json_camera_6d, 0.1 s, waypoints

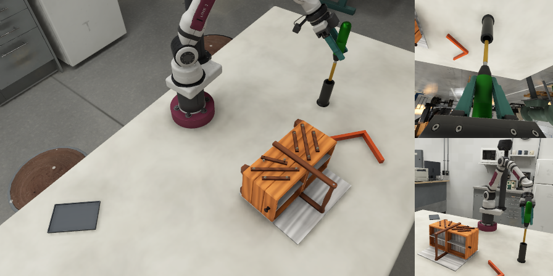R 449 -284 1073, 64 68 35, 46 -71 54, 33. Camera 921, -6 -63 -78
{"arm": {"position": [0.449, -0.284, 1.073], "rotation": [-0.614, 0.187, 0.767, 0.458, -0.707, 0.540], "gripper": 0.033}}

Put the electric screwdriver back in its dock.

{"arm": {"position": [0.452, -0.272, 1.086], "rotation": [-0.609, 0.182, 0.772, 0.463, -0.709, 0.532], "gripper": 0.001}}
